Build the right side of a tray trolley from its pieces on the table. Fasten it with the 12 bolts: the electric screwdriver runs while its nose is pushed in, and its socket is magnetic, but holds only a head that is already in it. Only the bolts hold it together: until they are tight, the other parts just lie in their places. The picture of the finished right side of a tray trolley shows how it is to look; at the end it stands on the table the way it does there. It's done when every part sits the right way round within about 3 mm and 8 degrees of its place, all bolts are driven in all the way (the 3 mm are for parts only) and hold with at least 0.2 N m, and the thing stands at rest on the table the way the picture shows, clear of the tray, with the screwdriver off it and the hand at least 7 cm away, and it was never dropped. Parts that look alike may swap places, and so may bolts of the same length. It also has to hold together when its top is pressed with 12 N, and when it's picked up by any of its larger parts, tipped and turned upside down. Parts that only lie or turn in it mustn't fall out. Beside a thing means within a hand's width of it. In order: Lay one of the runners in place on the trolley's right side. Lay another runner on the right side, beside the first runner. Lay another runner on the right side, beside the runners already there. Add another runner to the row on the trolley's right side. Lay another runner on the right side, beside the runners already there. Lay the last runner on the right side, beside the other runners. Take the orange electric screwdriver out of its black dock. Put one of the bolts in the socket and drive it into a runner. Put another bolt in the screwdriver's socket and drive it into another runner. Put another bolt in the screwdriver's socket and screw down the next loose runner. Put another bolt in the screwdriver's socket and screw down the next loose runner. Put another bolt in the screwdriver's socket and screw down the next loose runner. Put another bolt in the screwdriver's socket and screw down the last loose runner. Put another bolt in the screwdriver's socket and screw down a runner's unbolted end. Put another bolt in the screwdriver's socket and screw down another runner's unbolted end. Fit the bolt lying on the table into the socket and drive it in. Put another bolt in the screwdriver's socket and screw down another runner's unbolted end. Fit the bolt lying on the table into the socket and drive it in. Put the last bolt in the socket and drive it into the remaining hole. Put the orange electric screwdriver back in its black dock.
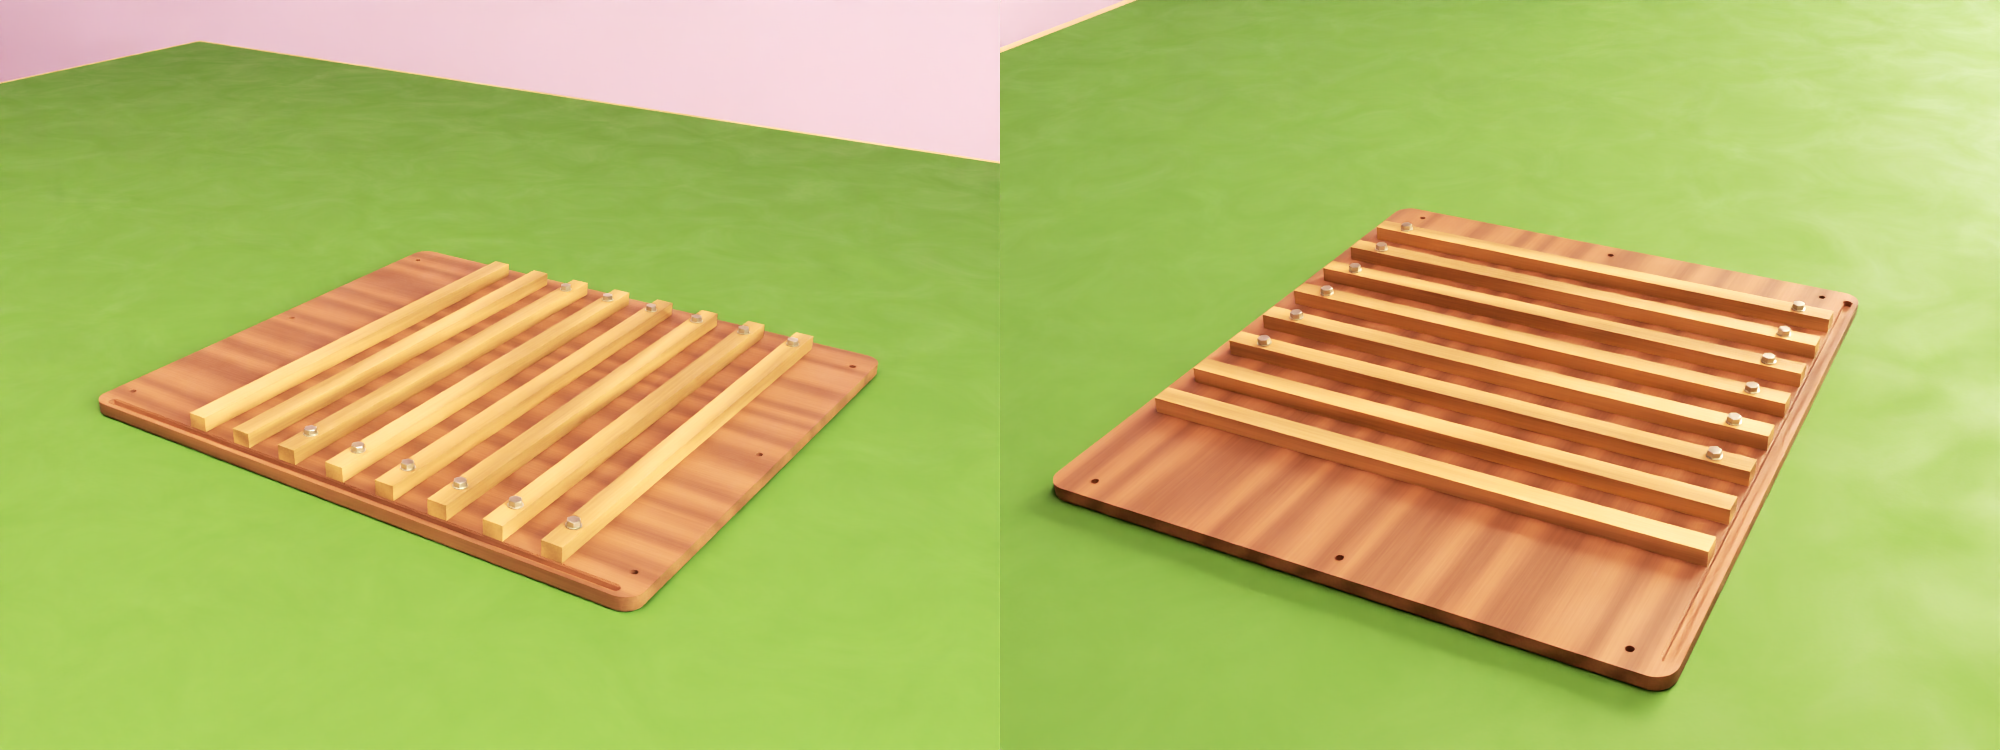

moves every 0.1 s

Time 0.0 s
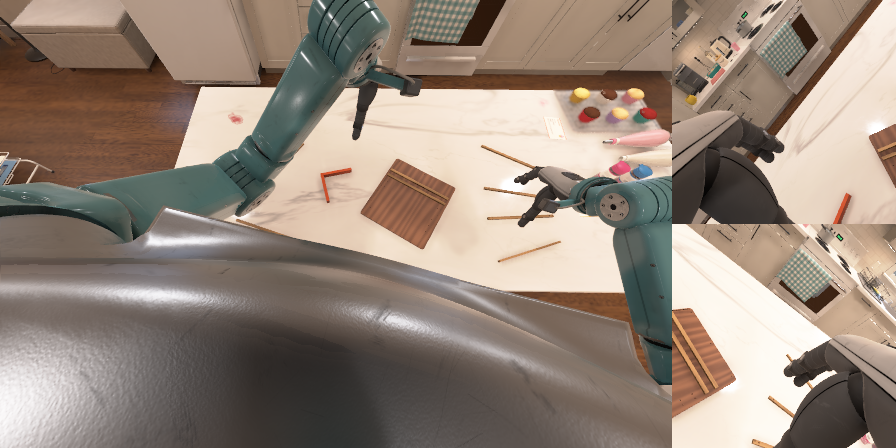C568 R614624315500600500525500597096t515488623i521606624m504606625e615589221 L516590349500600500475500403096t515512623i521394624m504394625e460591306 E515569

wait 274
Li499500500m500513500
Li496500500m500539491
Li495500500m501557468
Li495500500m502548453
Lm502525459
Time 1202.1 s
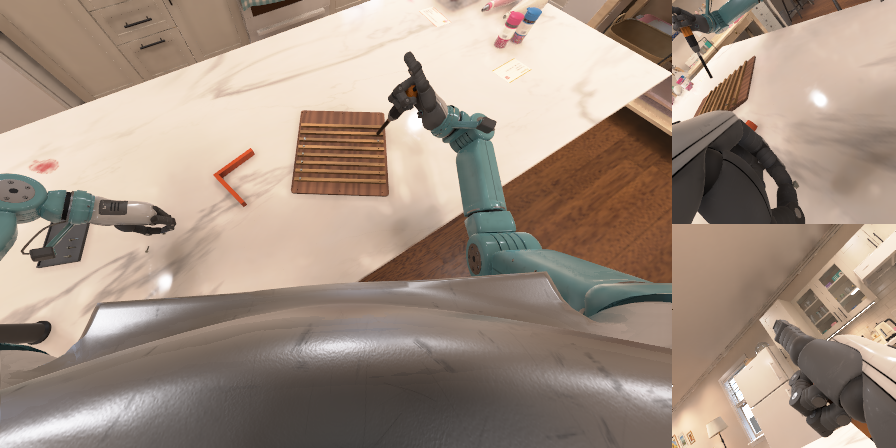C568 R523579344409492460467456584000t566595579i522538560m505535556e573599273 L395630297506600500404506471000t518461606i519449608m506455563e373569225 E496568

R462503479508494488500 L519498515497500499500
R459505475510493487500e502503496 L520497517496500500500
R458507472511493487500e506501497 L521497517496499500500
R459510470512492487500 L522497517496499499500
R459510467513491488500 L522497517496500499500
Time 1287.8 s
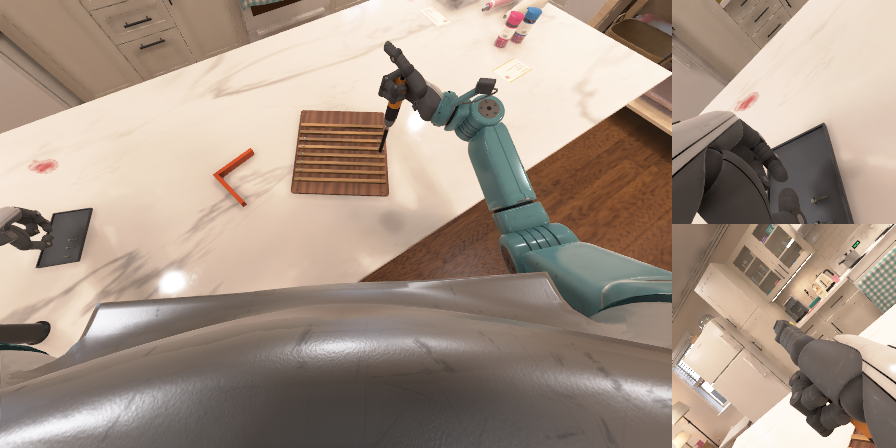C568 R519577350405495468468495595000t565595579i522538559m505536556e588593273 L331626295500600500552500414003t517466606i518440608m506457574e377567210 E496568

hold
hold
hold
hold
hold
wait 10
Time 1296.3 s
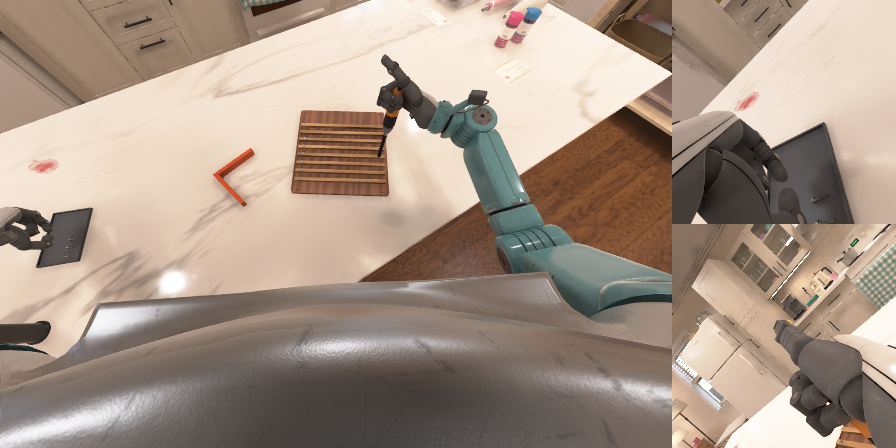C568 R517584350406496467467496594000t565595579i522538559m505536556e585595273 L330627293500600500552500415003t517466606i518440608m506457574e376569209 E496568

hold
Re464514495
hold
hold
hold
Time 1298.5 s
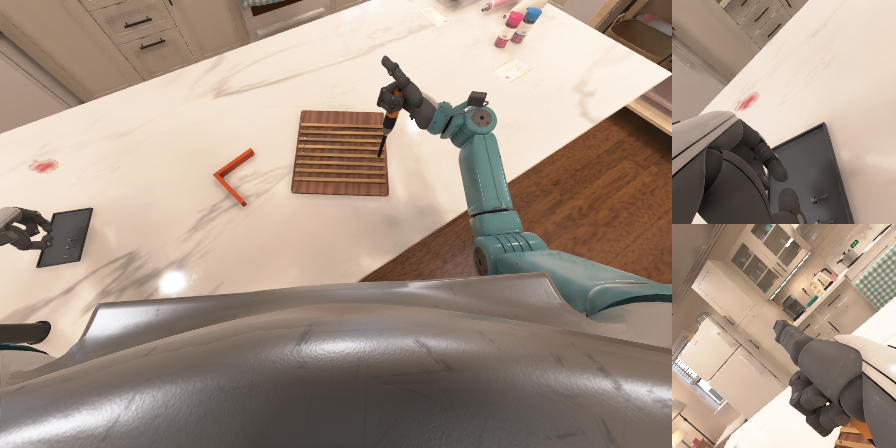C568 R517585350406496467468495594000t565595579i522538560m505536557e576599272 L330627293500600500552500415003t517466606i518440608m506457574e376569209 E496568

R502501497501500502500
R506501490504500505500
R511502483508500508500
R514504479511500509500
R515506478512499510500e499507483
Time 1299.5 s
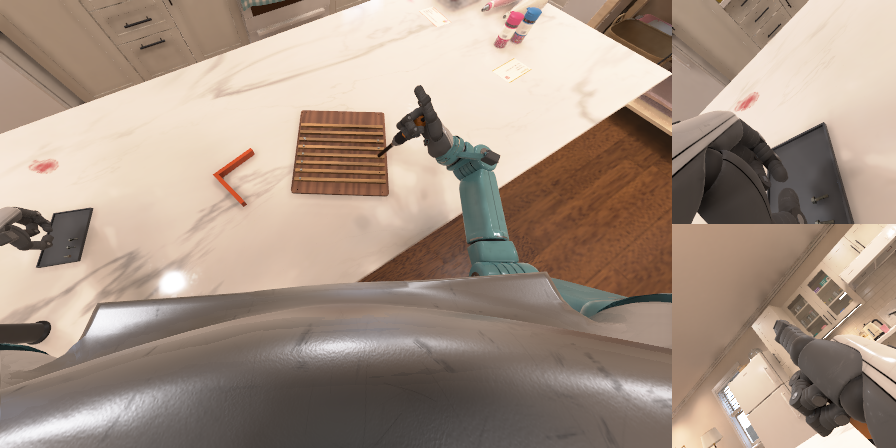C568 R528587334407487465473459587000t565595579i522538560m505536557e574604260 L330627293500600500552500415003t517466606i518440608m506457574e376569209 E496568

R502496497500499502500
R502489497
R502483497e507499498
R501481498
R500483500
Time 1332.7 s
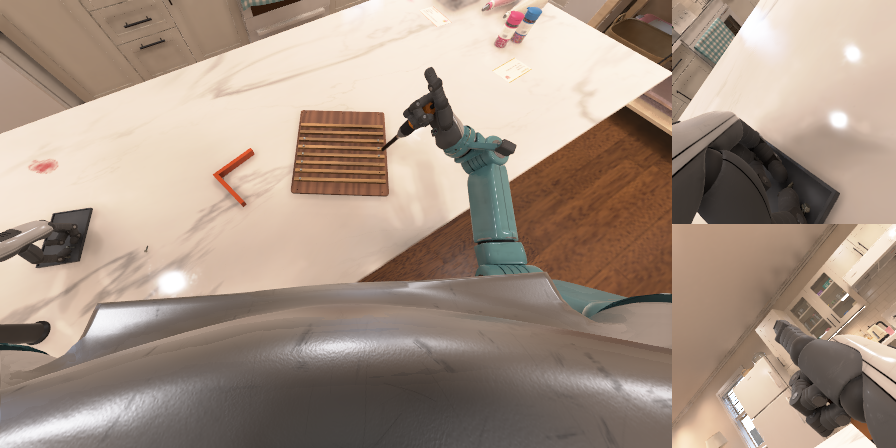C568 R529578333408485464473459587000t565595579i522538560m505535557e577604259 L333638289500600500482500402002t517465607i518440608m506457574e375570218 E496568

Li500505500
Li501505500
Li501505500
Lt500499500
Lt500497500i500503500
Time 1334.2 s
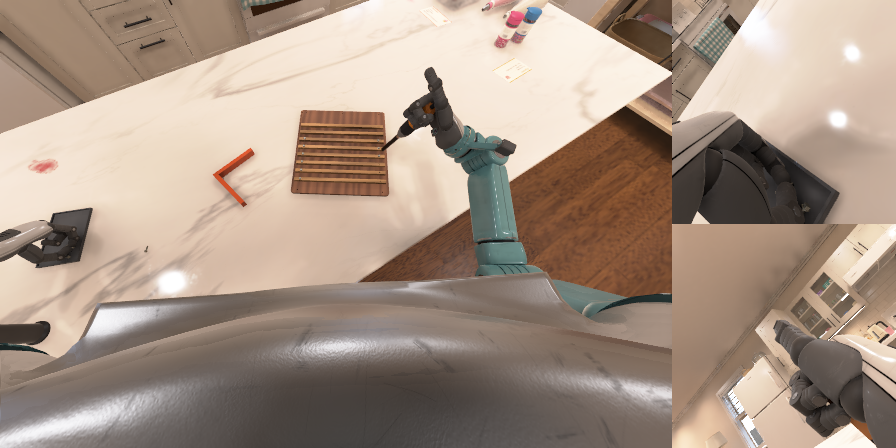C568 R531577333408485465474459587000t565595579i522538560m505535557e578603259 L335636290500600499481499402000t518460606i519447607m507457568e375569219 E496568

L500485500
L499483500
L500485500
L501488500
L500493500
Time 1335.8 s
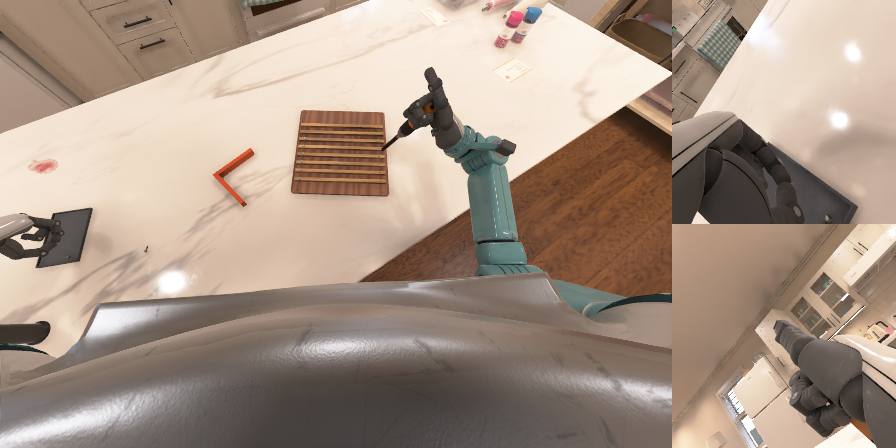C568 R531577333408485465474459587000t565595579i522538560m505535557e578603259 L335627290500600500483499402000t518460606i519447607m507456567e374565216 E496568

L511501502500495500500e502498490
L516502503500493500500
L522502504500491500500i501503498
L525502506500489500500
L527500507501488500500
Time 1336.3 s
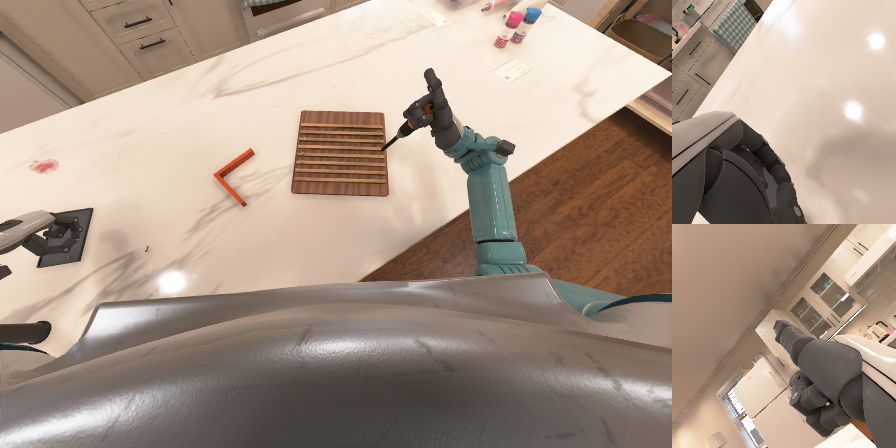C568 R529578333408485464473459587000t565595579i522538560m505535557e577604259 L344630291499600499499499400000t518460606i520447607m507456567e375566207 E496568

L528501506501488500500i500504498
L528501505500488499500t500497499
L528502506500487499500i501505498m500500498e504503492
L528502507500487499500t500496498i501505497
L528501507500488500500t500495498m500500497
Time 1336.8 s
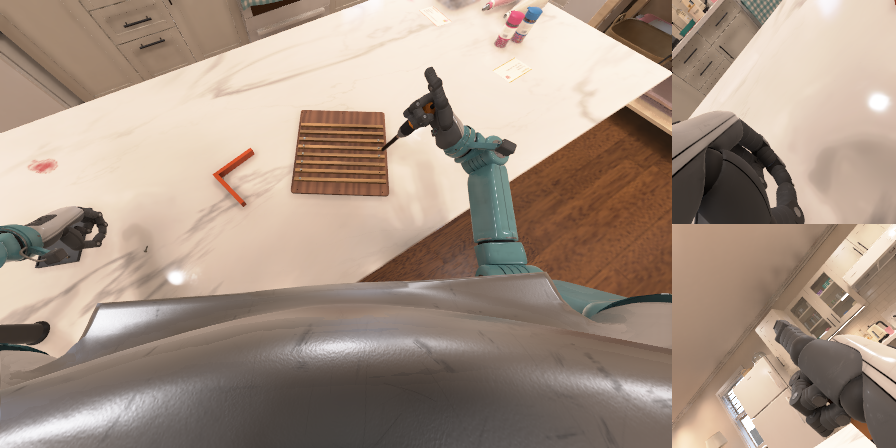C568 R531576333408485465474459587000t565595579i522538560m505535557e578603259 L361629296500600499521500402000t518461606i519448608m507456565e379566203 E496568

L528501507500488500500i501505497
L528502507500487500500m500499498
L527502507500487500500
L527501507500488500500
L527501507500488500500
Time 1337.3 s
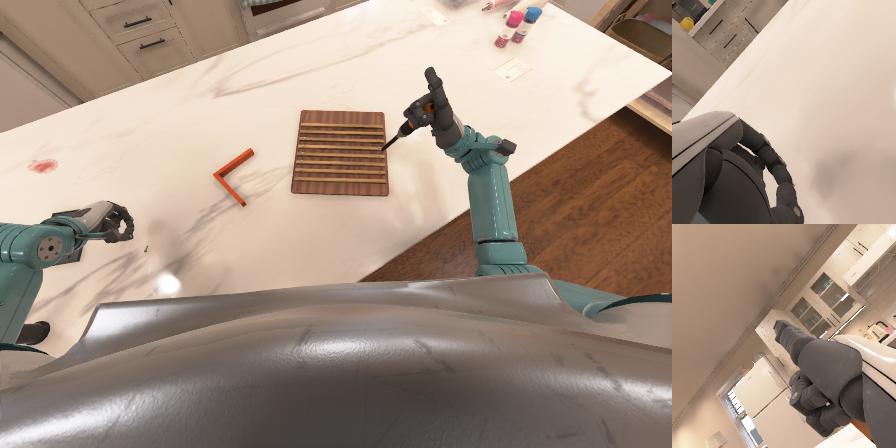C568 R531576333408485465474459587000t565595579i522538560m505535557e578603259 L376629300500600500543500410000t518460606i520448608m507455563e386578205 E496568

L528502507500488500500
L528502507500488500500
L528501507500488500500
L528501507500488500500
L528501507500488500500
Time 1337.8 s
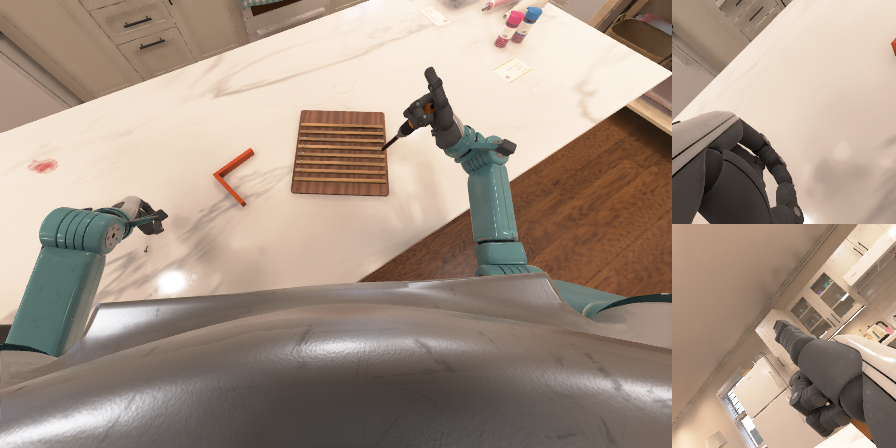C568 R531576333408485465474459587000t565595579i522538560m505535557e578603259 L391630304500600500563500422000t517460606i520448608m507455563e396590211 E496568

L528501507500487500500
L528502506500487500500
L528502506500488500500
L528501507500488500500i500506496
L527501507500488500500
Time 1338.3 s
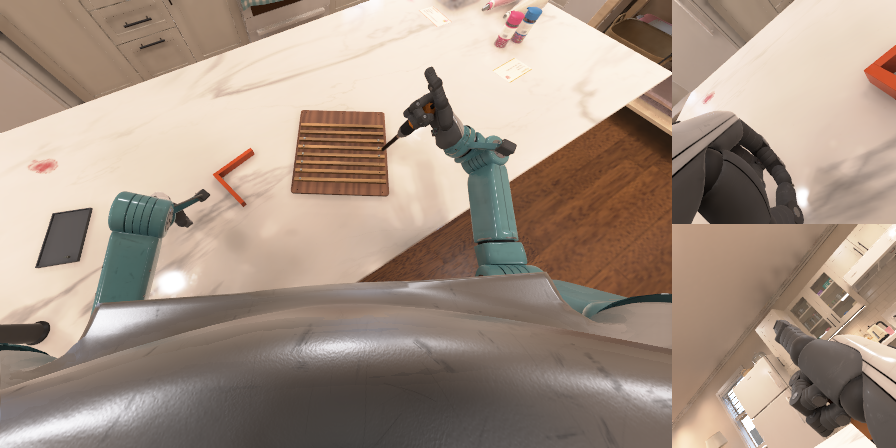C568 R531576333408485465474459587000t565595579i522538560m505535557e578603259 L406631307500600500580500439000t517460606i519448608m507455563e410600221 E496568

L527502507500488500500i501506496
L524504506499490500500e521508517
L520505505499492500500
L513507503500494500500
L508510501
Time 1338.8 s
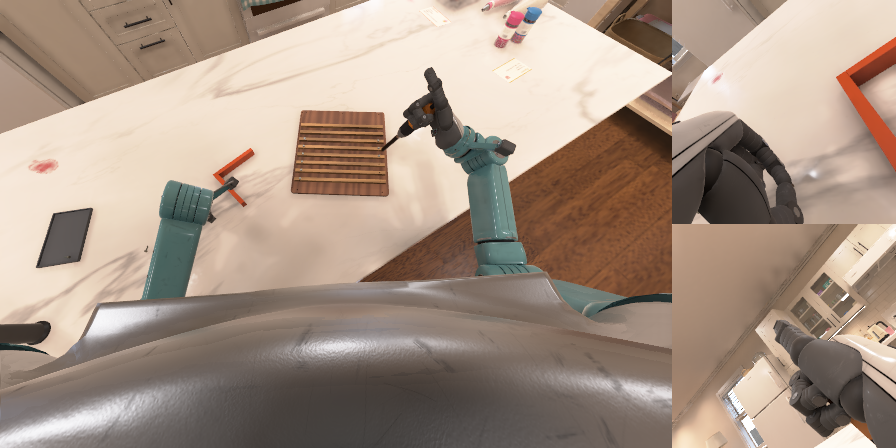C568 R531577333408485465474459587000t565595579i522538560m505535557e578603259 L417634310500600500588500453000t517460606i519448608m507455563e421605229 E496568

L503510501500499500500
L501508500
L500505500
L499503500
hold
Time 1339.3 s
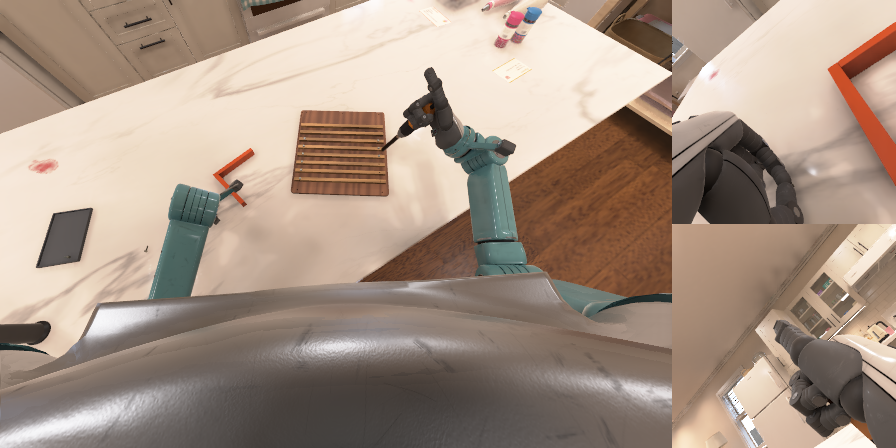C568 R531577333408485465474459587000t565595579i522538560m505535557e578603259 L417637310500600500588500453000t517460606i519448608m507455563e422605229 E496568

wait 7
Lt500498499i500503498
Lt499500500i500501500
Lt500501500i500499500
Lt500502500i500498500
Lt501503500i500497500
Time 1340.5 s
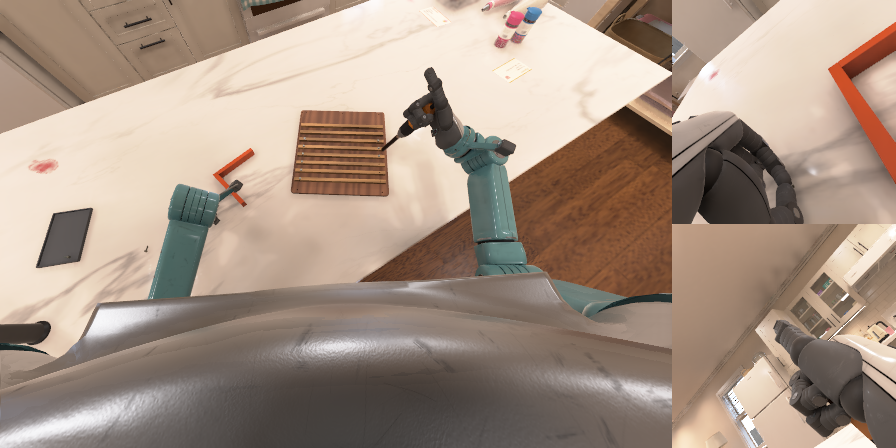C568 R531577333408485465474459587000t565595579i522538560m505535557e578603259 L417637310500600500588500453000t517461606i519447608m507455563e422605229 E496568

Lt500502500i499496500m500500502
Lm500501506
hold
Lt500501500i500498500m500503506
Li500499500m500501504
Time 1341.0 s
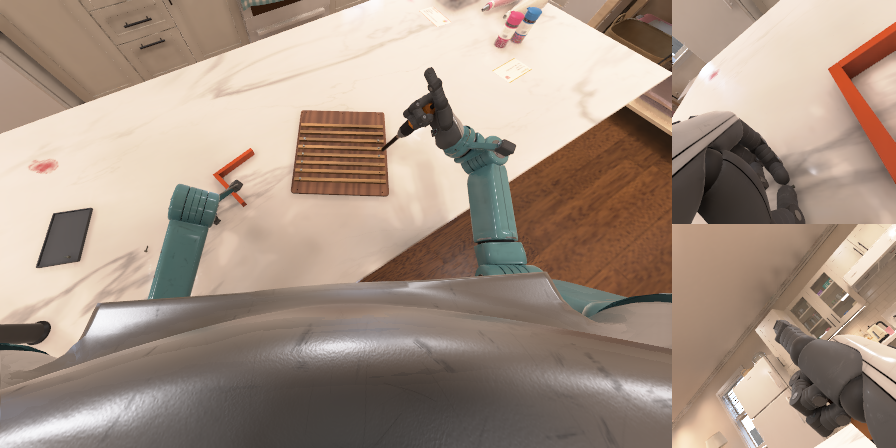C568 R531577333408485465474459587000t565595579i522538560m505535557e578603259 L417637310500600500588500453000t517463606i518443608m507456569e422605229 E496568

L500498500i500499500m500501504
L500495499
L499490498t501502500i500499500m500500502
L496483497m499499502
L494480496t500502500
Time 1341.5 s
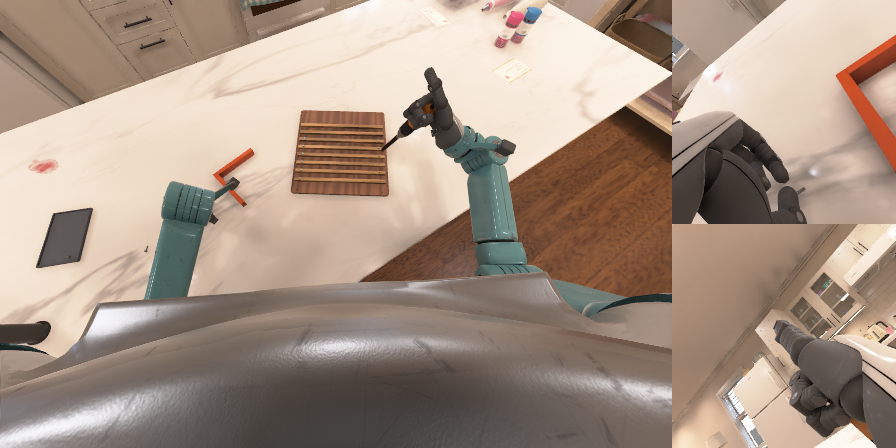C568 R531577333408485465474459587000t565595579i522538560m505535557e578603259 L416633309500600500588500453000t518465606i518441608m507457573e421605229 E496568

L494481496i500499500
L496486497500499500500
hold
L499499499500500500500
hold
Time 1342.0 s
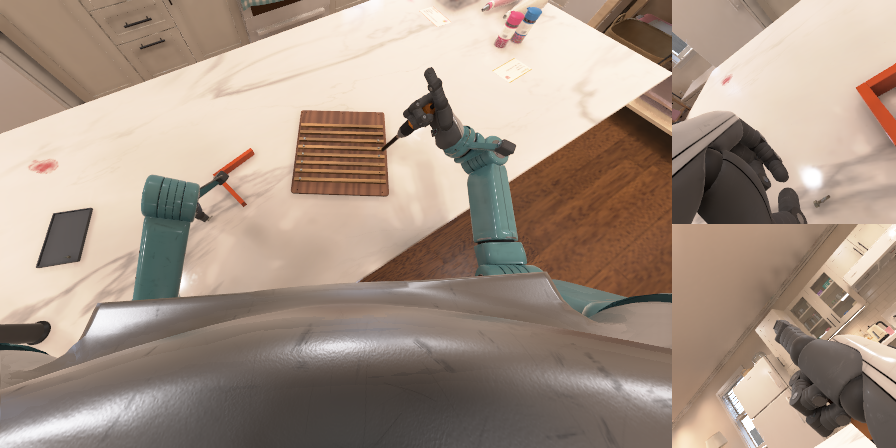C568 R531577333408485465474459587000t565595579i522538560m505535557e578603259 L415627308500600500589500454002t517466606i518440608m506456574e420605230 E496568

hold
hold
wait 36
L500500500500502500500e495499499
L501500500500505500500
L501500501500510500500
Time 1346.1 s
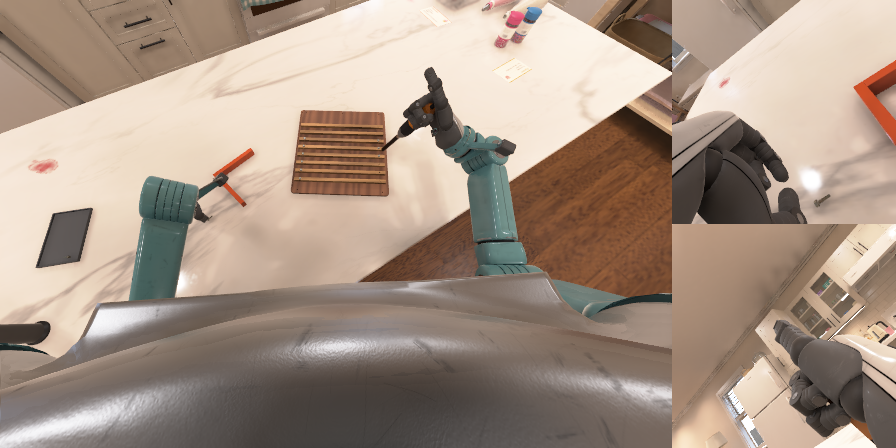C568 R531577333408485465474459587000t565595579i522538560m505535556e578603259 L415627308500600500587500450002t517466606i518440608m506456574e418604229 E496568

L501499501500517500500
L501499501500523500500
L501500501500527499500
L502500502500530499500e468483484
L502500502500531500500
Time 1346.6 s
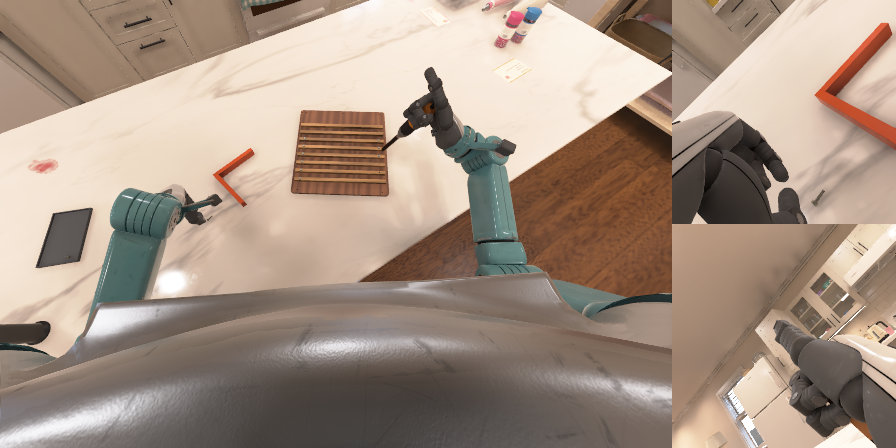C568 R531577333408485465474459587000t565595579i522538560m505535556e578603259 L415627309500600500558500418002t517466606i518440608m506456574e406599222 E496568

L502500501501530500500
L502500501501530499500
L502500501500531499500
L502500502500531500500
L502500502500531500500
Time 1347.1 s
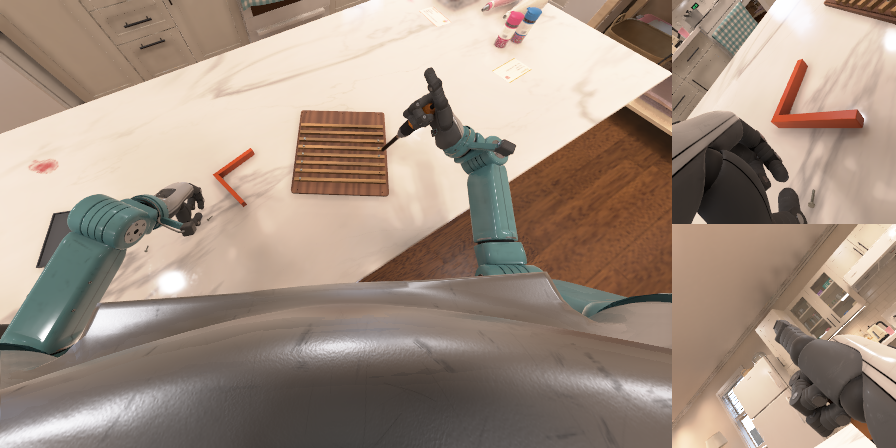C568 R531577333408485465474459587000t565595579i522538560m505535556e578603259 L417627309499600500504500400002t517466606i518440608m506456574e389586218 E496568

L502500502500530499500
L501500502500530499500
L501500502500531499500
L501500502500531499500
L502500502500530500500
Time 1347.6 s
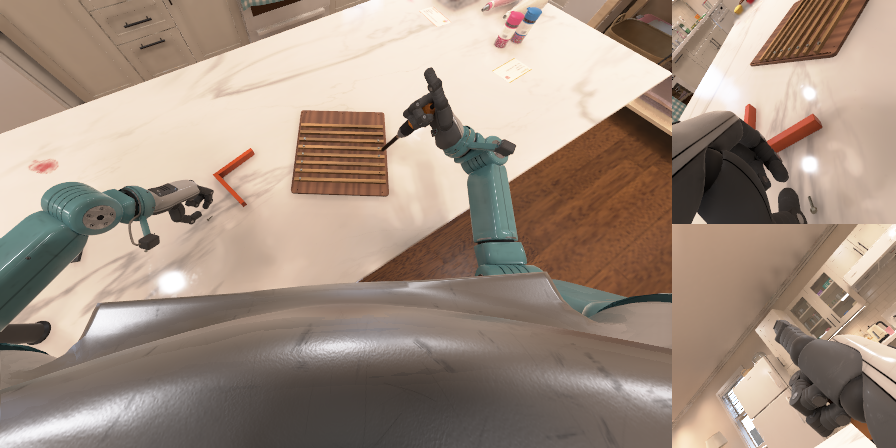C568 R531577333408485465474459587000t565595579i522538560m505535556e578603259 L418627310500600500454500411002t517466606i518440608m506456574e375570225 E496568

L502499502500530500500
L501500502500531499500
L501500501500531499500
L503500501500531500500
L503500502500531500500
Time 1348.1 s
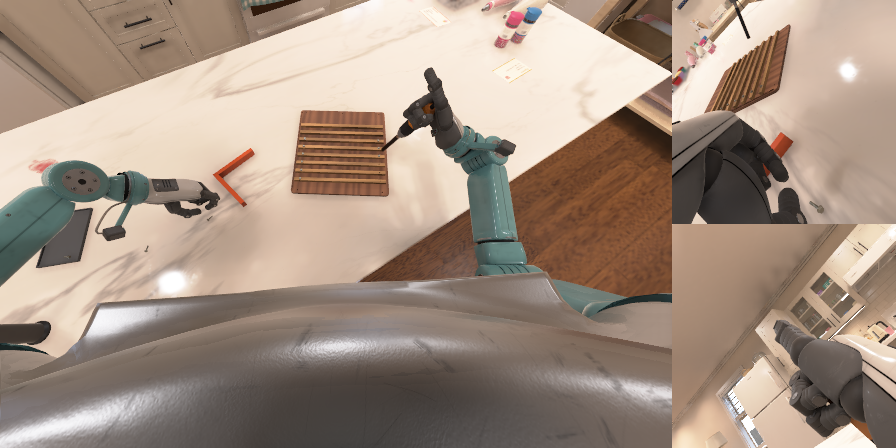C568 R531577333408485465474459587000t565595579i522538560m505535556e578603259 L419627311500600500411500455002t517466606i518440608m506456574e375569236 E496568

L502500502500531500500
L502500502500531500500
L503500502500531500500
L503500502500531501500
L502500501500530501500
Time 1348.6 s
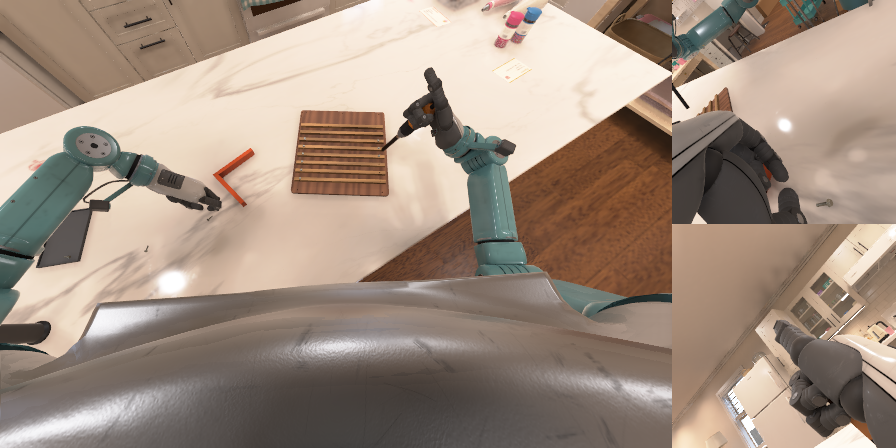C568 R531577333408485465474459587000t565595579i522538560m505535556e578603259 L420627312500600501401500512002t517466606i518440608m506456574e381574250 E496568

L502500501499528500500
L502500501499524500500
L501499502500518501500
L500499501500512501500
L501500500500506500500
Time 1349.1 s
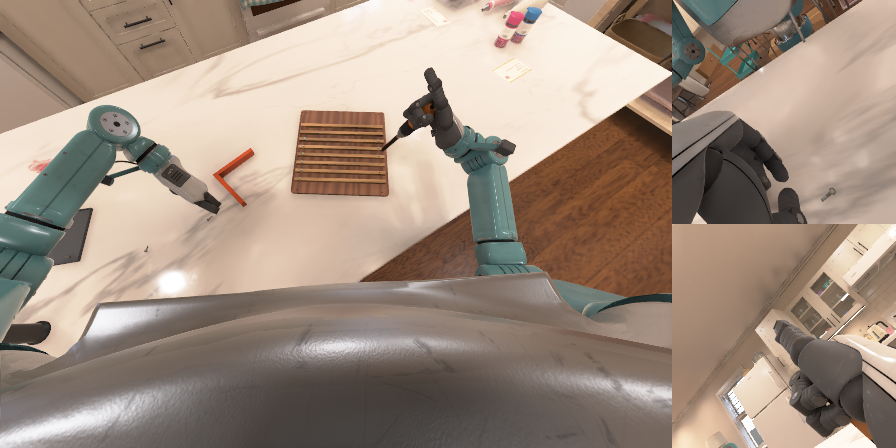C568 R531577333408485465474459587000t565595579i522538560m505535556e578603259 L421627313500600500413500549002t517466606i518440608m506456574e386574261 E496568

L500500500500502500500
L500500500
hold
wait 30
L499501500
L498504498499500499500
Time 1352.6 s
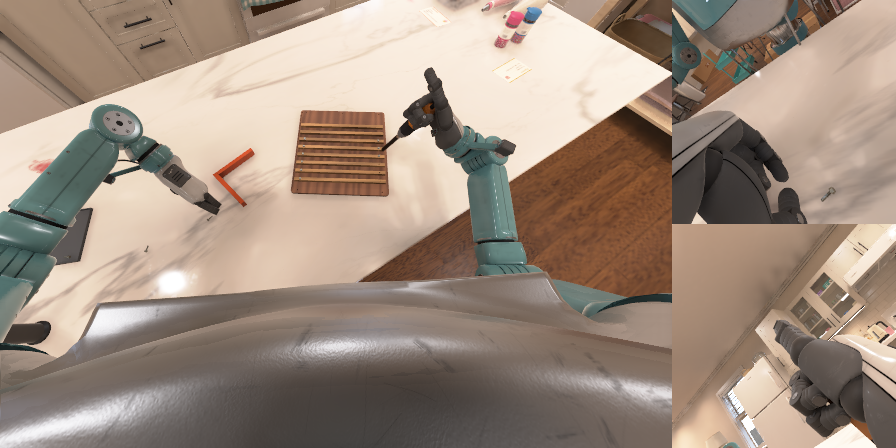C568 R531577333408485465474459587000t565595579i522538560m505535556e578603259 L421627313500600500414500551002t517466606i518440608m506456574e386574261 E496568

L495509496499500498500i500501499
L492514494498500496500t500497499i500503498m500500499
L491517493498500496500t501495498i501505498m501500497
L494516494498500497500t501494498i501505498
L497513497m500500497
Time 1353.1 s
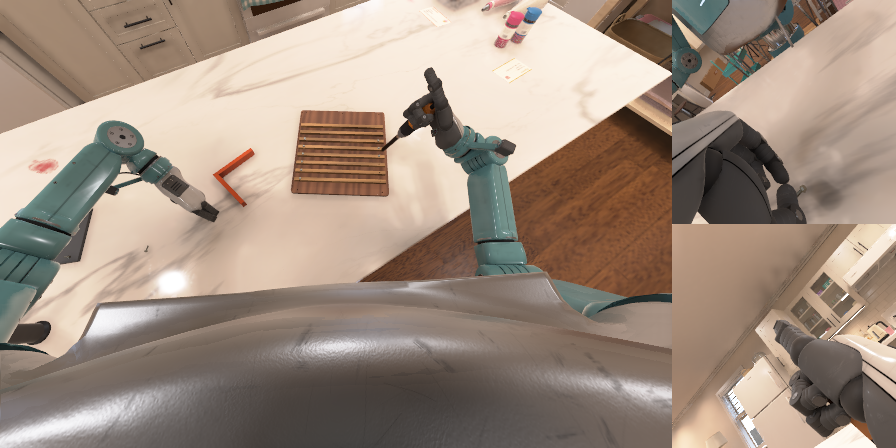C568 R531577333408485465474459587000t565595579i522538560m505535556e578603259 L418634310506600497414507551000t518462605i519444606m507456572e387576259 E496568

L500510500t500503502i499497502m500500502
L500508500
L500506500m500500502
L500504500m500500502
hold
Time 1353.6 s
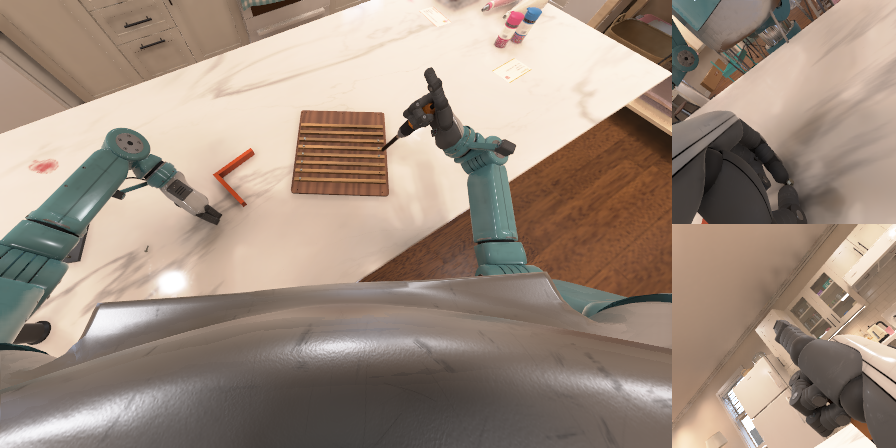C568 R529578333408485464473459587000t565595579i522538560m505535556e577604259 L416639309506600496414507550000t518464606i518442608m507456573e387579258 E496568

Lt499501501
hold
hold
hold
hold
Lt499502501
hold
Lt499502502
hold
hold
hold
Lt498502502
hold
Lt498503502
hold
hold
hold
hold
hold
hold
Lt499504502
hold
hold
hold
hold
hold
Lt499504503
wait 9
Lt499503502i500501500
Lt500497501i501505500
Lt500496500
Li501505500
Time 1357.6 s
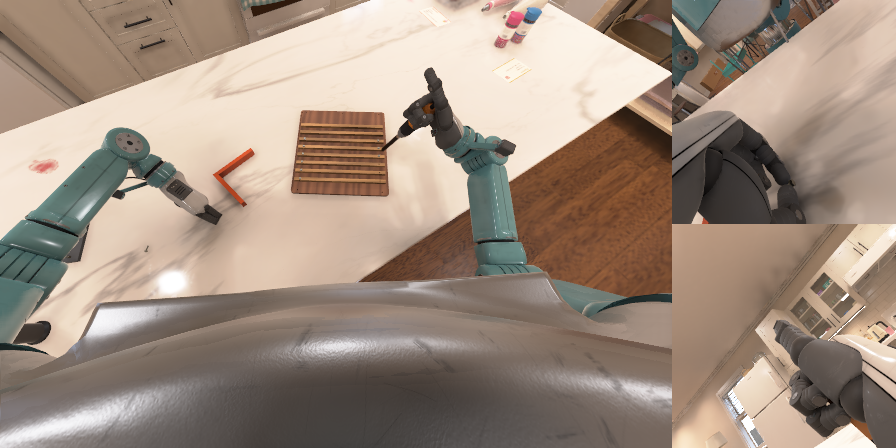C568 R529578333408485464473459587000t565595579i522538560m505535556e577604259 L416639309506600497414506550000t518462606i519445608m507457574e386579258 E496568

Li500504500
Lt500502500i500501500
Lt500500498i500503498m500500498
Lt500499498m500500497
Lt500498499i500503499
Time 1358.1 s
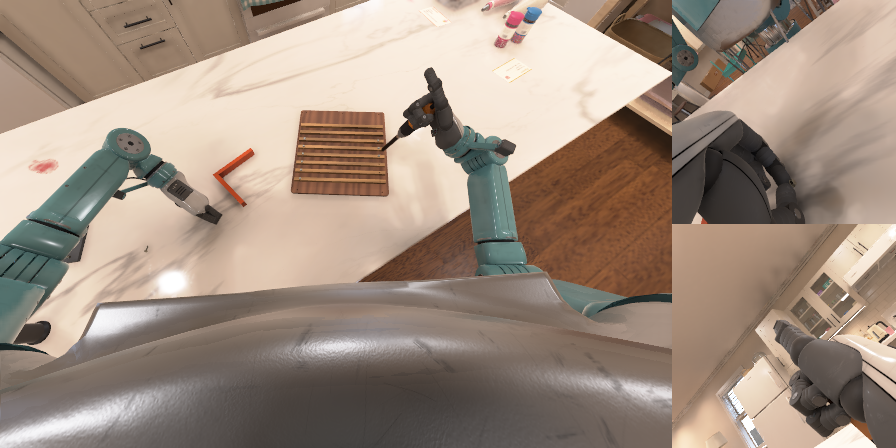C568 R529578333408485464473459587000t565595579i522538560m505535556e577604259 L416639309506600497414507550000t517462605i519448607m507456572e387579258 E496568

L500500500m500500497
L500498500t501498500m500500497
L500495500m500500497
L500491500t501497500i501503499m500500497
L499486500t500496499
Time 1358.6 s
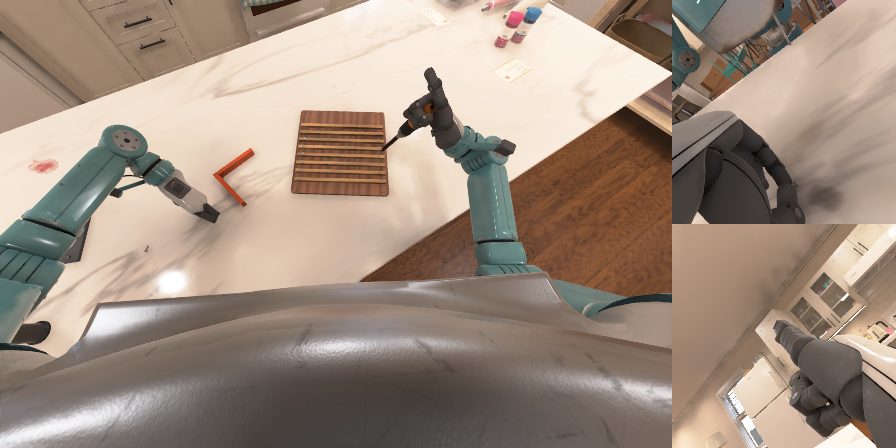C568 R531577333408485465474459587000t565595579i522538560m505535556e578603259 L418635310506600496414507551000t518461606i519449608m507456568e387577260 E496568

L499483500i501504498m500500497
L500484500t500495497i500505497
L500488500t501494497i501506497m500500497
L500493500m500499498
Lt501494497m500499498
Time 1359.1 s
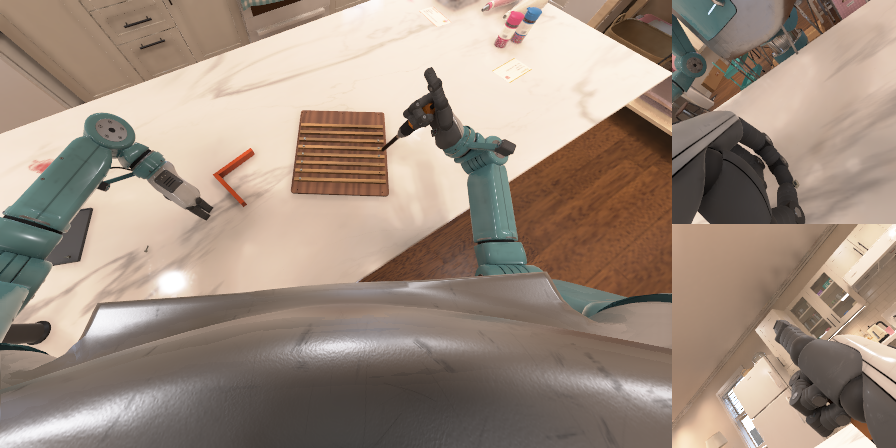C568 R531577333408485465474459587000t565595579i522538560m505535556e578603259 L418629310506600497414507551000t518461606i520449608m507456565e385575259 E496568

Lm500499498
hold
hold
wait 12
R497500499501499499500 L501500501t501494497
R492500497502499497500 L502500502500499500500
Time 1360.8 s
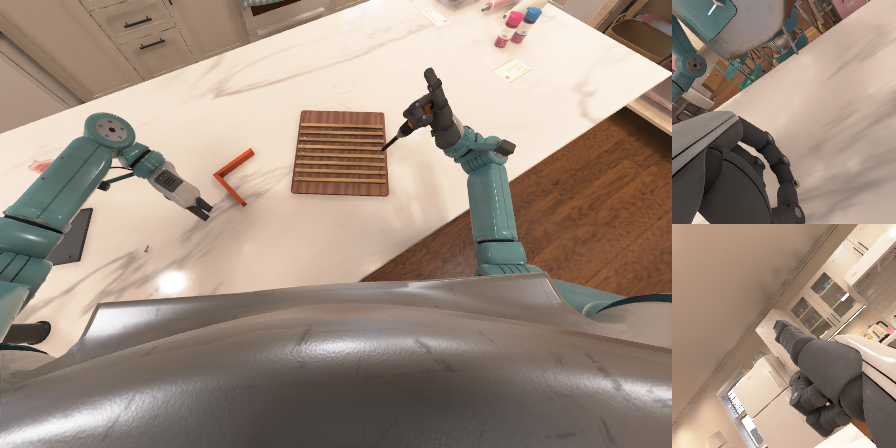C568 R530577333408485464473459587000t565595579i522538560m505535556e578603259 L418629310506600496414507551000t518461606i521449608m507455563e385575259 E496568

R484500494503498495500 L504499504499496501500
R474499490505497493500 L506498506498494502500
R464500486507495491500 L509498509497492502500
R458501481509494488500 L511498511496490502500
R455502477511493487500 L512498512496489502500
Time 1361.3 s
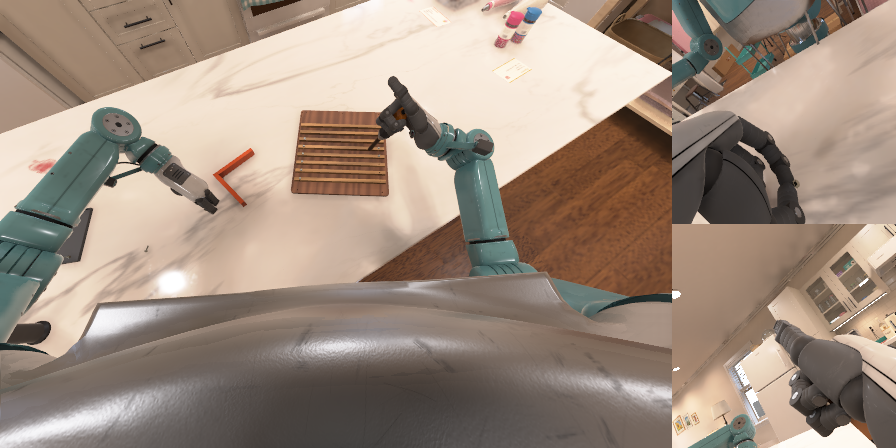C568 R515578326410502457461455580000t565595579i522538560m505535556e576603259 L422628314503600492408506540000t518461607i521449608m507455563e388576262 E496568

R455504473513492488500 L513498512496489502500
R457506472513492489500e499500503 L513498512496489502500
R458509470514492489500e504498505 L512497512496489502500
R461513468515491490500 L513497512496489502500
R463515467516491491500 L512498512496489502500t502494496
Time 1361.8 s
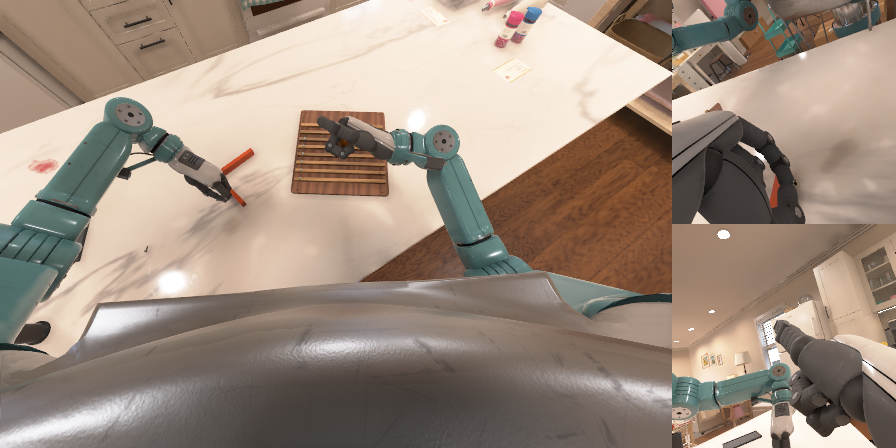C568 R492583310420531448440448561000t565595579i522538560m505535557e574603261 L428626320502599485402505519000t518461607i521449608m507455563e392577267 E496568

R465518467516491492500 L512498512496489502500
R467520466516490493500e499498506 L512498512496489501500
R469524465517489493500 L513497512496489501500
R472527464518489494500e496500502 L512497513496488501500t501494497
R474529463518489496500e498499504 L512497512496488501500
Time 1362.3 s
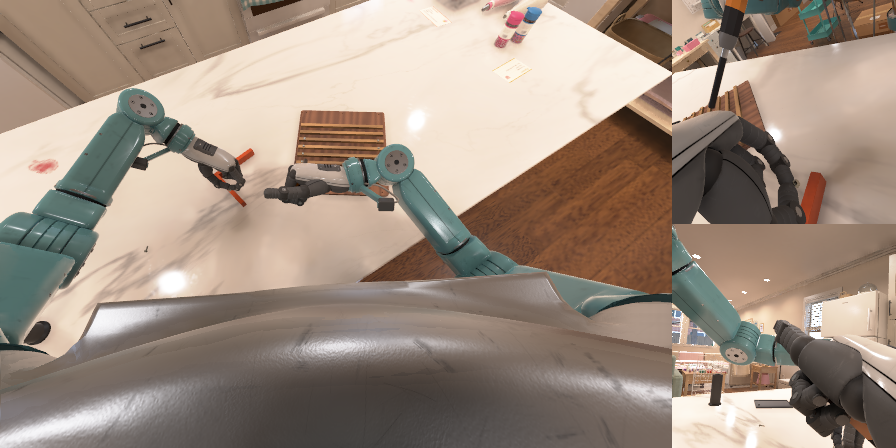C568 R476595294435554447425443534000t565595579i522538560m505536557e571603262 L435625326503598478400503500000t519461606i521449608m507455563e396577271 E496568

R477531464518489496500 L511498512496489500500
R479533465519489497500 L512498513496489500500
R480534463519488498500 L512497513495489500500
R483532465518489499500 L511498511496490500500
R486528470515490500500 L510498510497491500500
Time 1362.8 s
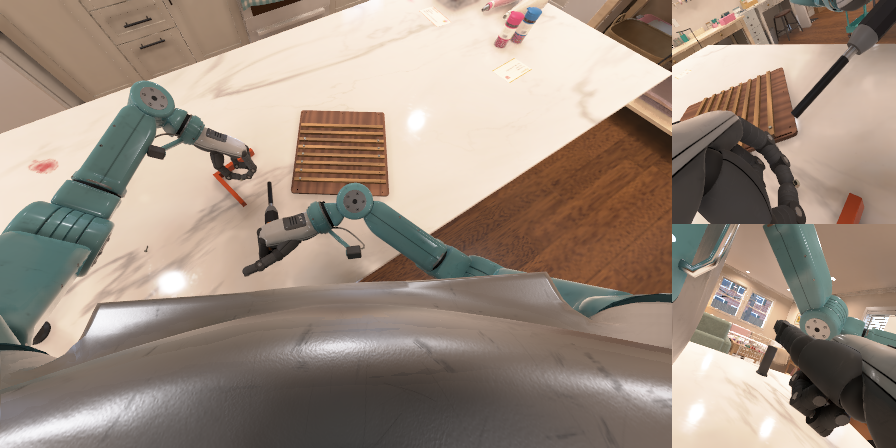C568 R464615272449575458419442494000t565595579i522538560m505536557e566604260 L442624333508595470403501478000t519461607i521449608m507455563e401578276 E496568

R490521477512492500500 L507498508497493500500
R493514484508495500500 L505499505498496500500
R497507492505498500500 L503500502499498500500
R499503497 L501500500500499500500
L500500500
